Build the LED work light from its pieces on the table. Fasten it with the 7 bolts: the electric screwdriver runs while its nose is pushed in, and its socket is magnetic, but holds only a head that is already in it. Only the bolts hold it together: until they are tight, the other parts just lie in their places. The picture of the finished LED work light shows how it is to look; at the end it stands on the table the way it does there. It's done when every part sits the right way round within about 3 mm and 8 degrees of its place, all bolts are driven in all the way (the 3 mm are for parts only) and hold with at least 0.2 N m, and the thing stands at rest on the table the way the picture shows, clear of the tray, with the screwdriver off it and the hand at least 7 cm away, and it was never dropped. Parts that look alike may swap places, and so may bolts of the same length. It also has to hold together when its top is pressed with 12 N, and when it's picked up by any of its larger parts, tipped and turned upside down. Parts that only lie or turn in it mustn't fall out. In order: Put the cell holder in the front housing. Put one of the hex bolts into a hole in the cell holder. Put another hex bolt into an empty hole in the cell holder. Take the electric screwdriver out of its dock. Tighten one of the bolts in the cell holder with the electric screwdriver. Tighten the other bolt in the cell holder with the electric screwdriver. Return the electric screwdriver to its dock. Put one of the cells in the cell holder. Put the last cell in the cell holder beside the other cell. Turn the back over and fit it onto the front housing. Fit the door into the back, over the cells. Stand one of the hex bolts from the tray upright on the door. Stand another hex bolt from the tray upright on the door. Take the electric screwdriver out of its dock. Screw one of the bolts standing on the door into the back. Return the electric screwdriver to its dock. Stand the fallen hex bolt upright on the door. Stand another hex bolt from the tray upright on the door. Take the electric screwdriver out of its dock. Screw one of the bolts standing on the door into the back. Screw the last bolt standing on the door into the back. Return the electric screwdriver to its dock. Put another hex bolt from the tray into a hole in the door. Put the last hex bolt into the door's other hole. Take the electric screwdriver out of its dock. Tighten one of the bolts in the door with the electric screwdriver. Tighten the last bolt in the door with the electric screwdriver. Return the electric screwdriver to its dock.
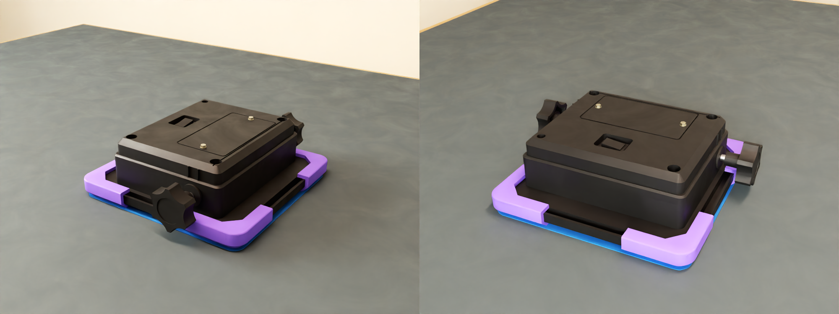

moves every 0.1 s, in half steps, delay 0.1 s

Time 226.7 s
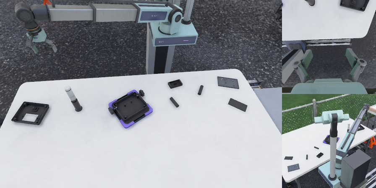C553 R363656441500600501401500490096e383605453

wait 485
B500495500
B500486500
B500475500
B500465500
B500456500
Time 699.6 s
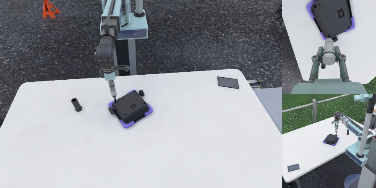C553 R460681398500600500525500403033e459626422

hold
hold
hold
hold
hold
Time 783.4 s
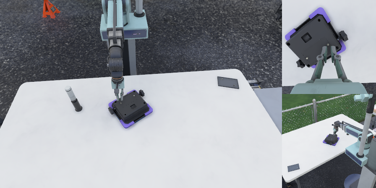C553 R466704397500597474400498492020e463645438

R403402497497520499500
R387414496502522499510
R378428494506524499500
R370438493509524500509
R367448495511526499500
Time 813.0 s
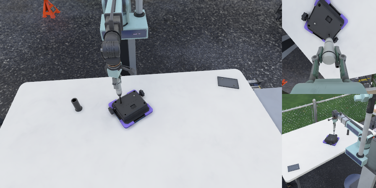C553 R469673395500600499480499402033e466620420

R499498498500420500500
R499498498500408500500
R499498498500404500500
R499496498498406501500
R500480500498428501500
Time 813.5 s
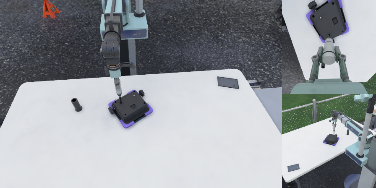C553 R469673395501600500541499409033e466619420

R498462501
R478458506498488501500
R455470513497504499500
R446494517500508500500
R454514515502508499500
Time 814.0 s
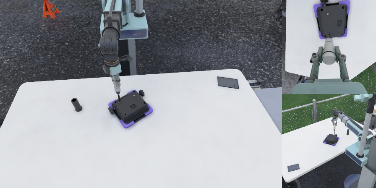C553 R465668396501600498554498416033e462615422

R474518510
hold
hold
hold
hold
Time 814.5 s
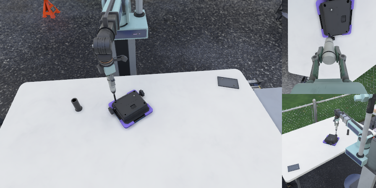C553 R460670398501600499552499415033e459617423

hold
hold
hold
hold
hold
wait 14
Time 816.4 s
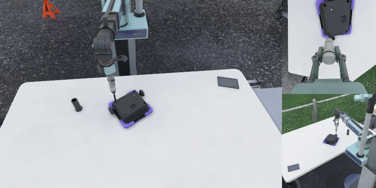C553 R460670398501600499552499415033e459617423

hold
hold
hold
hold
hold
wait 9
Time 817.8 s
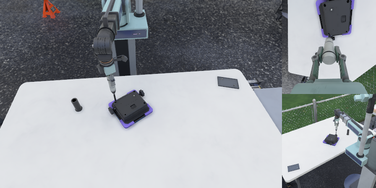C553 R460670398501600499552499415033e459617423

hold
hold
hold
hold
hold
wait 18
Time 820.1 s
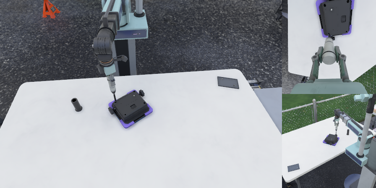C553 R460670398501600499552499415033e459617423

hold
hold
hold
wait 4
R500500500
R500510500
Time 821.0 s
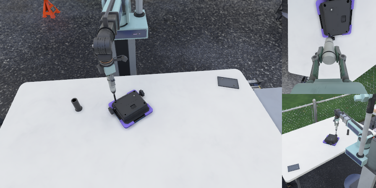C553 R460670398501600499552499415033e459617423

R499524503
R498530505498500501500
R498524505
hold
hold
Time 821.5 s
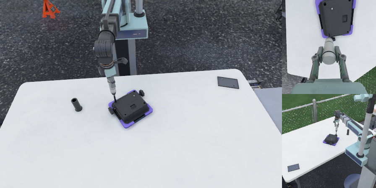C553 R460675398500600499552499415033e459621424

hold
hold
hold
hold
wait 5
R500500500
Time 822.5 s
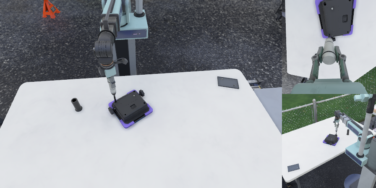C553 R460675398500600499552499415033e459621424

R499508498
R499520498502500499500
R498526496
R499520498
hold
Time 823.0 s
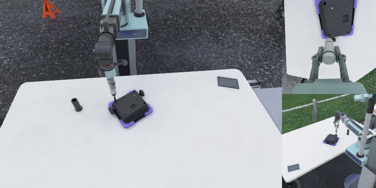C553 R460679398501600499552499415033e458624423

hold
R500500500
hold
hold
hold
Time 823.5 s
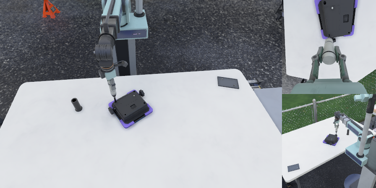C553 R460679398501600500552499415033e458625423

hold
hold
hold
hold
hold
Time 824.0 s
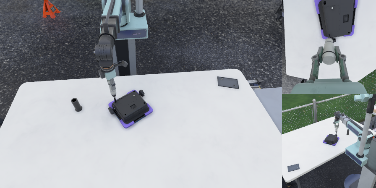C553 R460679398501600500552499415033e458625423

hold
R500502500
R500504500
R500506500
R500508500
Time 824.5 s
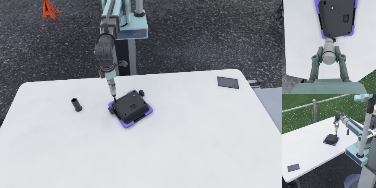C553 R460680398501600499552499415033e458625423

R500508500
hold
hold
R502506499
hold
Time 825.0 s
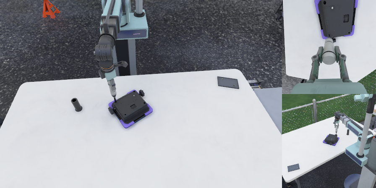C553 R460680398501600499552499415033e458625423

hold
R500506500
hold
R500506500
hold
